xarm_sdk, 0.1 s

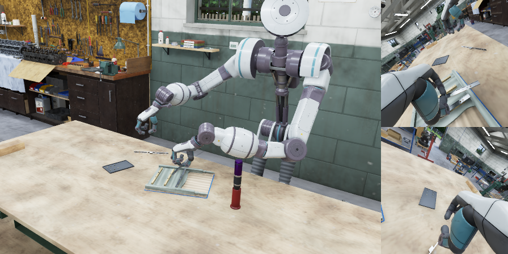R 498 -602 904, 0 0 -100, 82 -58 0, 7, tips 24 38 133, 26 78 135, 8 54 92. L 603 -281 828, 1 -9 -100, -32 94 -9, 0, tips 24 -45 133, 28 -68 136, 9 -56 79. Base. Camera 1919 647 1608, -79 -52 -33, -56 83 3
right.set_servo_cartesian([498.5, -602.1, 903.8, 179.9, 0.2, 54.6])
right.set_gripper_position(53)
right.move_thumb(24.0, 38.4, 133.4)
right.move_index(26.4, 78.0, 135.1)
right.move_middle(8.5, 54.4, 92.5)
left.set_servo_cartesian([602.5, -280.5, 827.6, -174.6, -1.0, -161.1])
left.set_gripper_position(0)
left.move_thumb(24.3, -45.1, 133.1)
left.move_index(28.2, -67.6, 135.6)
left.move_middle(9.0, -55.6, 78.8)
base.move(0.0, 0.0, 0.0)

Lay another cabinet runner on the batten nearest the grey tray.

right.set_servo_cartesian([498.5, -602.2, 903.5, 179.9, 0.0, 54.6])
right.set_gripper_position(52)
right.move_thumb(24.5, 38.3, 133.4)
right.move_index(26.4, 77.9, 135.1)
right.move_middle(8.4, 54.2, 92.2)
left.set_servo_cartesian([639.2, -319.0, 827.6, -174.1, 0.0, -156.6])
left.move_thumb(26.1, -54.0, 129.0)
left.move_index(29.4, -59.2, 131.1)
left.move_middle(9.0, -55.6, 78.7)
base.move(0.0, -0.2, 0.0)
